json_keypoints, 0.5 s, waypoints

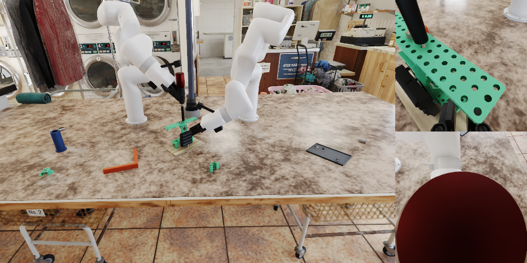R 360 -40 250, 10 70 -71, 99 -14 1, 29. L 336 26 64, -9 -86 -50, -99 11 0, 12. Camera 1271 55 525, -89 -2 -45, 0 100 -3
{"right": {"points": [347.7, -124.0, 335.0, 335.7, -36.5, 250.1, 384.7, -43.5, 250.3]}, "left": {"points": [346.8, 128.6, 124.7, 319.6, 27.3, 64.4, 351.5, 23.8, 64.4]}}

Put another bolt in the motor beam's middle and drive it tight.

{"right": {"points": [345.8, -123.8, 328.3, 348.6, -38.6, 243.3, 368.4, -41.4, 243.5]}, "left": {"points": [345.5, 130.2, 119.7, 318.3, 28.8, 59.4, 350.1, 25.3, 59.4]}}
